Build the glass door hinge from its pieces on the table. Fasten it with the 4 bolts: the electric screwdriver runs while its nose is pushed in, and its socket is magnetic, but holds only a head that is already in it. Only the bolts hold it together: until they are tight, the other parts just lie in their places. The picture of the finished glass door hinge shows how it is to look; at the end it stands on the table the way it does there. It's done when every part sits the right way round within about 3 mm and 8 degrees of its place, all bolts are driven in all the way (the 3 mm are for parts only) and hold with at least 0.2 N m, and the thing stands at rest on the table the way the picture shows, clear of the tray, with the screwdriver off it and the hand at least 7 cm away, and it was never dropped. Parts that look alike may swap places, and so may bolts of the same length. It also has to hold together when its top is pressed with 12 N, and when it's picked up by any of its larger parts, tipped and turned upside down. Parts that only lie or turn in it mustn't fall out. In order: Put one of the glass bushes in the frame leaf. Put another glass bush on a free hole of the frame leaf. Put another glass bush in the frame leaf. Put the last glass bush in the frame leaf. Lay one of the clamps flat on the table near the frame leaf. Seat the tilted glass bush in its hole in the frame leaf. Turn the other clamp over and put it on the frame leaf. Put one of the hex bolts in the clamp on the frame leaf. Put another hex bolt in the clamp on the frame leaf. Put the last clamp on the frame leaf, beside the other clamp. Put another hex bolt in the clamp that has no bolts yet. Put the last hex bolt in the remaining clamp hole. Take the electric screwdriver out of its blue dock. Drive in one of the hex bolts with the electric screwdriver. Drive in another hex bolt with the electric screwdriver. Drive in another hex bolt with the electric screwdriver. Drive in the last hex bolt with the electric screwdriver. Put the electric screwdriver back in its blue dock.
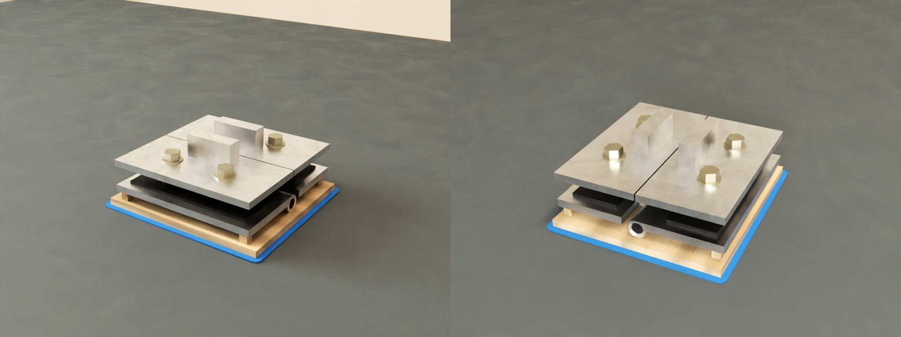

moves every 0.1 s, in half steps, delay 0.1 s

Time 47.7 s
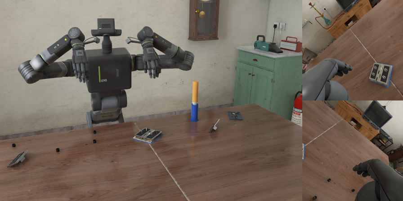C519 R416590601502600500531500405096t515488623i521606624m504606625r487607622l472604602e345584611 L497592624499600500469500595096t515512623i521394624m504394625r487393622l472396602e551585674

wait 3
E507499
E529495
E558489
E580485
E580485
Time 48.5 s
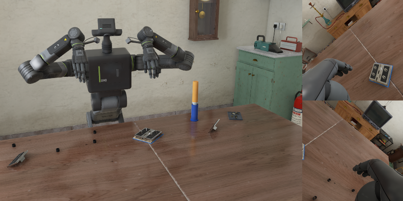C519 R416590601502600500531500405096t515488623i521606624m504606625r487607622l472604602e345584611 L497592624499600500469500595096t515512623i521394624m504394625r487393622l472396602e551585674

E557490
hold
hold
hold
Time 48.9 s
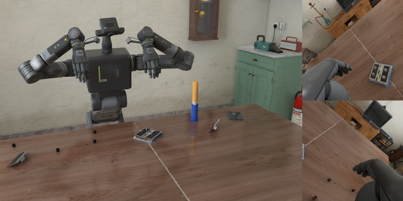C519 R416590601502600500531500405096t515488623i521606624m504606625r487607622l472604602e345584611 L497592624499600500469500595096t515512623i521394624m504394625r487393622l472396602e551585674

hold
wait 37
Ri499500500m500492500r500498500
Ri497500500m500470494r500475500l501490505
Ri495500500m501447474r501445484l504460505
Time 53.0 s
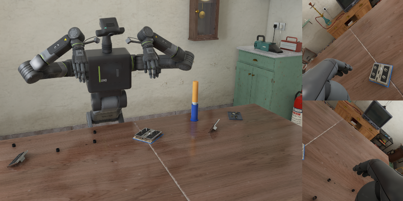C519 R416590601502600500531500405096t515488623i521606624m504601625r487605622l472604602e345584611 L497592624499600500469500595096t515512623i521394624m504394625r487393622l472396602e551585674

Ri495500500m502449453r502441459l507438483
Rm502470457r502462446l506448457
Rr501487462l503476456
Rr501499484l500498474
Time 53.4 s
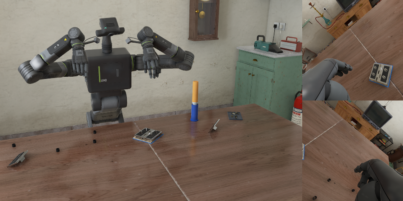C519 R416590601502600500531500405072t515488623i515605624m506544578r489540575l479538576e345584611 L497592624499600500469500595096t515512623i521394624m504394625r487393622l472396602e551585674

Rl500501491
Rr500500499l500501497
Ri500498501r500500499l501500498
R503504499500498500500t500506502i500488502e493500503 L508498502
R505514496500494500500t500511501i500483501e484498507 L519498504
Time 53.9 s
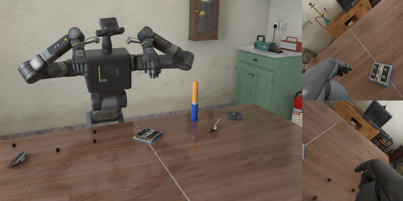C519 R416590600502600500531500405071t515488623i515604624m506543575r490540566l479539560e344584611 L497592624499600500469500595096t515512623i521394624m504394625r487393622l472396602e552585674

R508532486500490500500t500511501e471500513 L540498508e526492546
R512552477500484500500t500511500i500497500e467512515 L561500511e539484575
R517570468498478499500t500507500i500498500 L583494513e543476598
R519592465500474500500t500507501i500488500m500500499r500500499l500500499e474556508 L593498516500498500500e538494595
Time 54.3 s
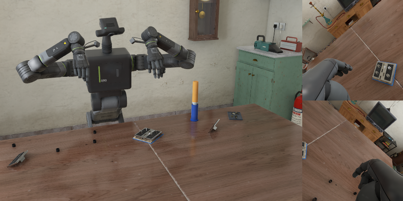C519 R418598596501600500539500408050t515502625i515590625m506543575r490540566l479539560e339586613 L507592625500600500469500595096t515512623i521394624m504394625r487393622l472396602e559583688

R518600459500472500500t500517500i501477498m500500497r500500497l500500497 L599496513
R517592456498472499500t501528497i502470495 L602492510
R515592460498474499500t500499499i500509500m500500501r500500501l500500501e489564507 L602496512500498500500
R518584459499474497500i499519502l500500502 L602490512
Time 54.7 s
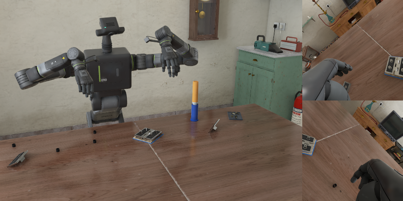C519 R422618588501600501556500417015t516523624i516563623m506543572r490540563l479539557e335599615 L527591627499600500468499595096t515512623i521394624m504394625r487393622l472396602e564586703

R515578463499476497500 L595490513
R515574463498478499500 L588492513498498499500
R512568468498480499500 L577494511
R509560470498482499500 L565494509
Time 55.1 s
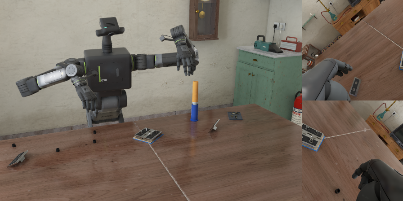C519 R426635580501600501569500428042t515508624i515586626m506543574r490540566l479539559e336607616 L547590630499600500466500594096t515512623i521394624m504394625r487393622l472396602e565588712

R504546477498486499500 L550496507
R504530486500490500500 L532498505
R501516494 L516498505
L505498503500498500500
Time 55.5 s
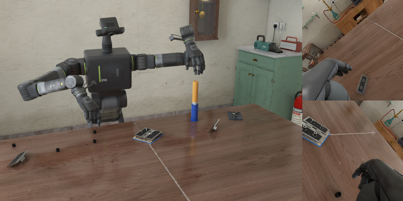C519 R428644575501600501576500435042t515508624i515586626m506543574r490540566l479539559e336611616 L557590631499600500466500594096t515512623i521394624m504394625r487393622l472396602e566589714

hold
hold
hold
hold
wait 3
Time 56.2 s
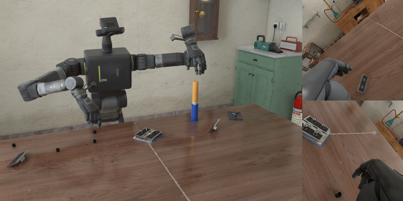C519 R428644575501600501576500435042t515508624i515586626m506543574r490540566l479539559e336611616 L557590631499600500466500594096t515512623i521394624m504394625r487393622l472396602e566589714

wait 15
Rt500503500i500499500
R498502499t500509500i500494500
R499510495t500513500i500489500
R498518492t500511500i500489500
R497524489t500509500i500489500
R497522489t500503499i500494499m500500499
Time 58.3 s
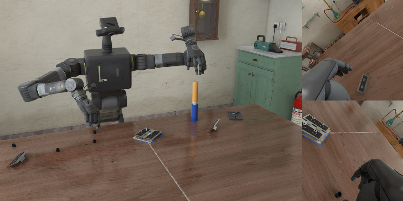C519 R428647574501600501576500435024t515520624i515575626m506543574r490540566l479539559e337612616 L557590631499600500466500594096t515512623i521394624m504394625r487393622l472396602e566589714

R498518492t501514497i502484496m500500497r500501498l500500498
R499510495t502525493i503475492m500500497r500500497l501500497
Ri503478493m500500497r500500497
Rt499490503i498511504m500500499r500500499l501500500
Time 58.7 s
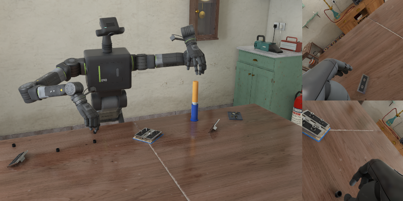C519 R427650572501600501576500435002t516534622i517558622m506543572r490540564l479539558e337613616 L557590631499600500466500594096t515512623i521394624m504394625r487393622l472396602e566589714

Rm500500502r500500502l500500502
Rt499485504
Rr500500502l500500502
Rm500500502
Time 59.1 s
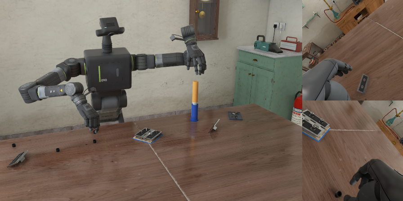C519 R427650572501600501576500435015t515526624i515568626m506543573r490540565l479539558e337613616 L557590631499600500466500594096t515512623i521394624m504394625r487393622l472396602e566589714

Rr500500501
hold
R497504501
R497512501
R499522502
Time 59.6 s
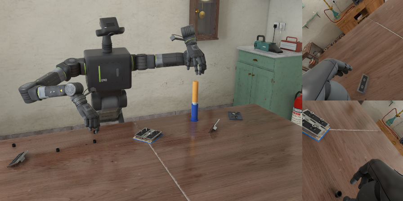C519 R427652572501600501576499435017t515524625i515569626m506543574r490540566l479539559e337614616 L557590631499600500466500594096t515512623i521394624m504394625r487393622l472396602e566589714

R500530504e496508502
R498536503 Le501494503
R497536501
R497530501
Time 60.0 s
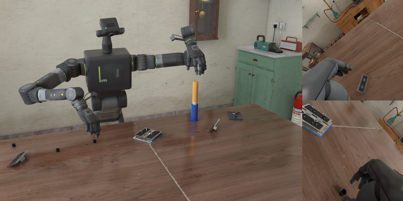C519 R427659572501600501576500435017t515524625i515569626m506543574r490540566l479539559e336617617 L557590631499600500466500594096t515512623i521394624m504394625r487393622l472396602e566588715

R500522500498498499500 L496496502
R499520502
R499518502
R499516502
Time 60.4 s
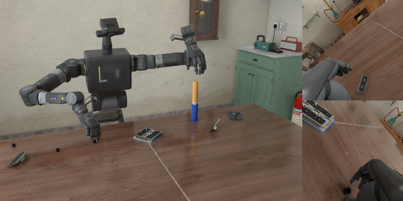C519 R427663572502600500576499435017t515524625i515569626m506543574r490540566l479539559e336618617 L557590631499600500466500594096t515512623i521394624m504394625r487393622l472396602e566588715

R500512500
R498508499
R497504501
hold
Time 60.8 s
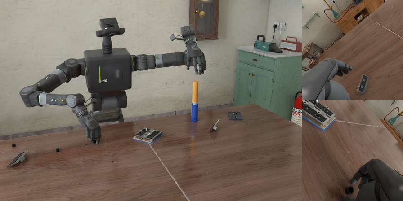C519 R428665572502600500576499435017t515524625i515569626m506543574r490540566l479539559e336619618 L557590631499600500466500594096t515512623i521394624m504394625r487393622l472396602e566588715

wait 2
Ri500501500
Ri500501499
R497502501
R497498501
R497496501
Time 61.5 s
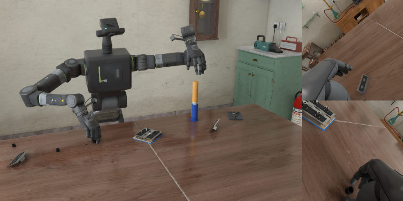C519 R428665572502600500576499435017t515524625i515569625m506543574r490540566l479539559e336619618 L557590631499600500466500594096t515512623i521394624m504394625r487393622l472396602e566588715

Ri500500501
hold
Rt500502500
Rt500506500i500494500
R499498502
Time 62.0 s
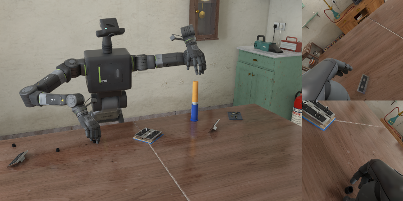C519 R427665572502600500576499435016t515525625i515570626m506543574r490540566l479539559e336619618 L557590631499600500466500594096t515512623i521394624m504394625r487393622l472396602e566588715

Rt500505500i500493500
Rt500505500i501493500
Rt500505500i501494500
Rt500505500i501493500
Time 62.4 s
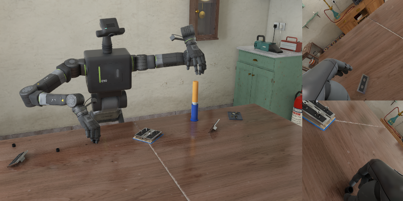C519 R427665572502600500576499435005t515532625i516561626m506543574r490540566l479539559e336619618 L557590631499600500466500594096t515512623i521394624m504394625r487393622l472396602e566588715

Rt500502499i500496499
Rt500507498i501492497m500500498r500500499l500500499
Rt501511496i502488495m500500497r500500497l500500497
Rt501513496m500500497l501500497
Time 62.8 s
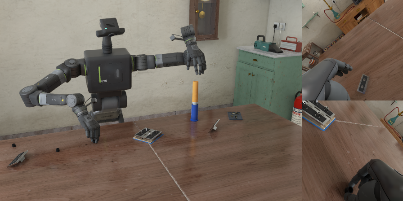C519 R427665572502600500576499435004t515532625i516559626m506543574r490540565l479539559e336619618 L557590631499600500466500594096t515512623i521394624m504394625r487393622l472396602e566588715

Rt501513496i501488496m500500497r500500497
Rm500500497r500500497l501501498
Ri502488496m500500497l500500498
Rm500500497r500500497l500500498
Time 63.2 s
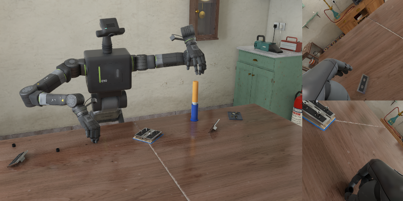C519 R427665572502600500576499435003t515533624i516559626m507544570r490540561l479540556e336619618 L557590631499600500466500594096t515512623i521394624m504394625r487393622l472396602e566588715

Rm500500497r500500497l500500498
Rm500500497l500501498
Rt502512496m500500497r500501498l500501498
Rm500500497l500501498
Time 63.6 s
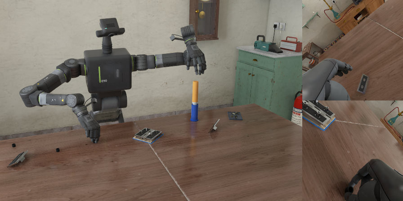C519 R427665572502600500576499435003t515533624i516559626m507544566r491540558l479540553e336619618 L557590631499600500466500594096t515512623i521394624m504394625r487393622l472396602e566588715

Rr499501498
R499492502m500501498r499501499l500501499
R499484502
R505470503r500502499
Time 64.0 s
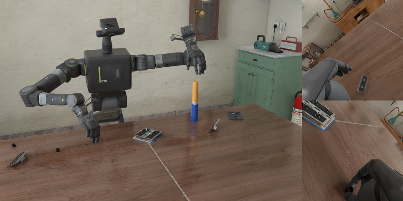C519 R428664572502600500576499435004t515533624i516559626m507545563r490541557l478541551e336619618 L557590631499600500466500594096t515512623i521394624m504394625r487393622l472396602e566588715

R514456504e511480490
R533442508499500497500
R549434511498500496500
R566438519496500495500
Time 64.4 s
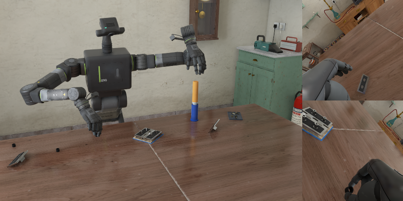C519 R434653573503600500576497435004t515533624i516559626m507545563r490543556l478541551e341615614 L557590631499600500466500594096t515512623i521394624m504394625r487393622l472396602e566588715

R579444520496500495500
R591456524496500495500
R597466525494500494500
R600480528494500494500e583498475
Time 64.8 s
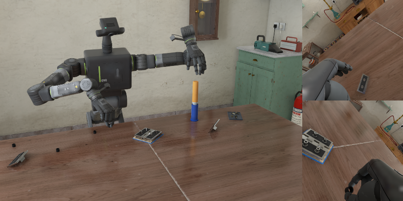C519 R452644577507600496576493436004t515533624i516559626m507545563r490543556l478541551e355614608 L557590631499600500466500594096t515512623i521394624m504394625r487393622l472396602e566588715

R599490525495500492500
R601496526495500492500
R601498526493500491500
R603502527492500493500
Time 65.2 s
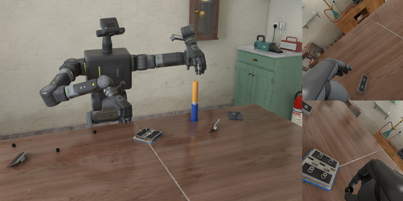C519 R474643582511599493576487436004t515533624i516559626m507545563r490543556l478541551e373615605 L557590631499600500466500594096t515512623i521394624m504394625r487393622l472396602e566588715

R602506524494500494500e594504503
R596508523494500494500
R588508525495500492500
R570510523494500494500
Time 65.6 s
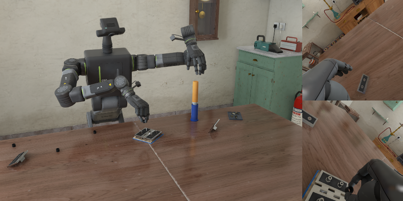C519 R495645587515598490575482436004t515533624i516559626m507545563r490543556l478541551e392616607 L557590631499600500466500594096t515512623i521394624m504394625r487393622l472396602e566588715

R555510517496500495500t502512497
R538510511498500496500
R525506508498500496500
R511502504
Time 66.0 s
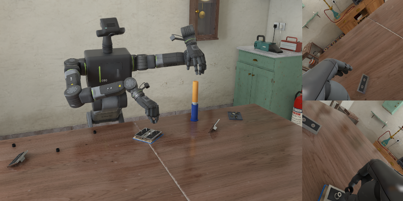C519 R503647589517598488575479437004t516533624i516559626m507545563r490543556l478541551e399618609 L557590631499600500466500594096t515512623i521394624m504394625r487393622l472396602e566588715

hold
R497498501
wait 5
Rt501512496
hold
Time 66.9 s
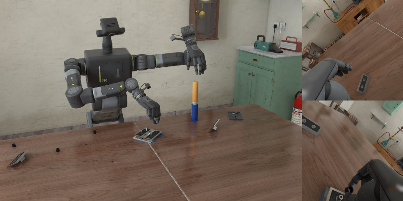C519 R505648590518598487575478437004t516533624i516559626m507545563r490543556l478541551e400618609 L557590631499600500466500594096t515512623i521394624m504394625r487393622l472396602e566588715

hold
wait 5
R497500501
R497508501e500498500
R497516498
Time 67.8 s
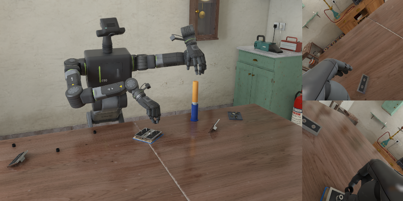C519 R505648590518598487575478437004t516533624i516559626m507545563r490543556l478541551e400618609 L557590631499600500466500594096t515512623i521394624m504394625r487393622l472396602e566588715

R495522497
R494528499
R494524499
R496514500
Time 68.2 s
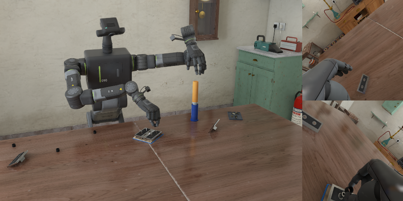C519 R504653589518598487575478437004t516533624i516559626m507545563r490543556l478541551e399621610 L557590631499600500466500594096t515512623i521394624m504394625r487393622l472396602e566588715

hold
hold
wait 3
R497498501
hold
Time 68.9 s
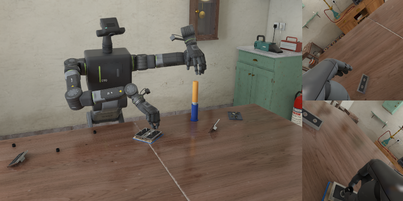C519 R504655589518598487575478437004t516533624i516559626m507545563r490543556l478541551e399621610 L557590631499600500466500594096t515512623i521394624m504394625r487393622l472396602e565588715

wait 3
R499502502
R497506501
R497508501
R497506501500502500500
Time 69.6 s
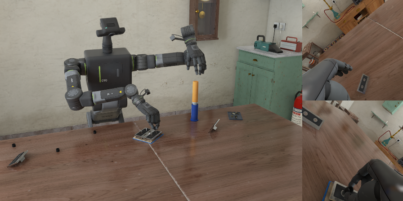C519 R504656589518598487575478437004t516533624i516559626m507545563r490543556l478541551e399622610 L557590631499600500466500594096t515512623i521394624m504394625r487393622l472396602e566588715

R498504503
R498502503
R500500500
R501500498
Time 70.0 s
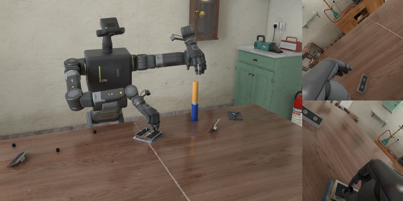C519 R504657589517598487574478436004t516533624i516559626m507545563r490543556l478541551e399623610 L557590631499600500466500594096t515512623i521394624m504394625r487393622l472396602e566588715

R502498497
R502498497
R501498498503500502500
R501500498506500506500
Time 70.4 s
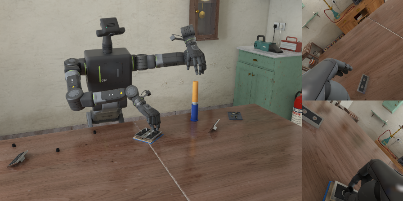C519 R505657588517598488574479436004t516533624i516558625m507545563r490543556l478541551e400623611 L557590631499600500466500594096t515512623i521394624m504394625r487393622l472396602e566588715

R501500498510500511500
R501500498511500513500
R501502498511500513500
R501502498509500512500
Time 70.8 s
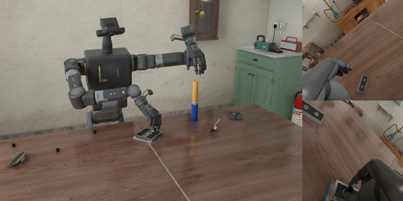C519 R505658588508600495575491435004t516533624i516558625m507545563r490543556l478541551e404620611 L557590631499600500466500594096t515512623i521394624m504394625r487393622l472396602e566588715

hold
R497498501
hold
hold
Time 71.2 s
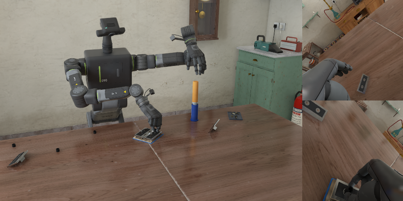C519 R505659588505600497576495435004t515533624i516558625m507545563r490543556l478541551e406619611 L557590631499600500466500594096t515512623i521394624m504394625r487393622l472396602e566588715

hold
hold
hold
hold
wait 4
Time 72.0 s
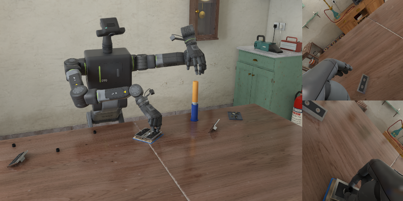C519 R505659588505600497576494435004t515533624i516558625m507545563r490543556l478541551e406619611 L557590631499600500466500594096t515512623i521394624m504394625r487393622l472396602e566588715

hold
hold
hold
hold
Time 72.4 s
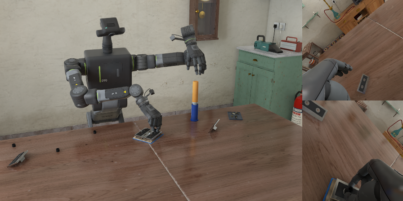C519 R505659588505600497576494435004t515533624i516558625m507545563r490543556l478541551e406619611 L557590631499600500466500594096t515512623i521394624m504394625r487393622l472396602e566588715

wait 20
Ri502489496
hold
hold
R499498502502500501500
hold
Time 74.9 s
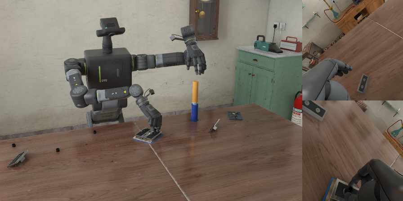C519 R505659588505600497576494435004t515533624i516558625m507545563r490543556l478541551e406619611 L557590631499600500466500594096t515512623i521394624m504394625r487393622l472396602e566588715

R499500502502500501500
R499504502503500502500
R499506502502500504500
R499506502502500504500
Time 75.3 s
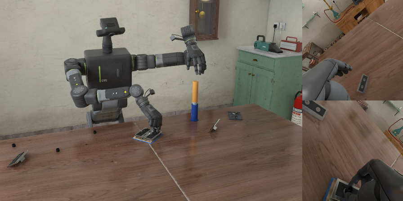C519 R505659588504600499576496435004t515533624i516558625m507545563r490543556l478541551e406619611 L557590631499600500466500594096t515512623i521394624m504394625r487393622l472396602e566588715

R497504501t502510497i501491497
R497502501502500501500t501504499i500497499
Rt500499500i500501500
Rt500499500
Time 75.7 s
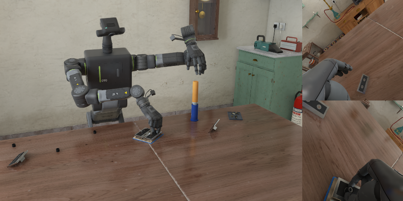C519 R505660588502600501576499435004t515532624i516559625m507545563r490543556l478541551e407619612 L557590631499600500466500594096t515512623i521394624m504394625r487393622l472396602e566588715

Rt500498500i500502500
Rt500498500i500503500
Rt500495500i499506500m500500501r500500501l500500501
Ri499508500m500499505r500500503l500500503
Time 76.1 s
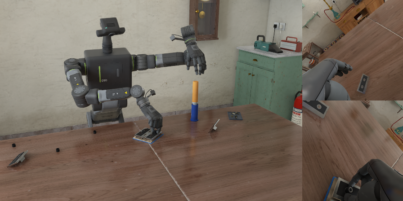C519 R505660588502600501576499435007t515530624i516560625m507545563r490543556l478541551e407619612 L557590631499600500466500594096t515512623i521394624m504394625r487393622l472396602e566588715

Rt500498500i499508500m500499504r500499503l500499503
Ri499503500m500499507r500498506l501498505
R497496501i500499500m500500504r500499504l500499503
R497490501m499501504r500500504l500500503
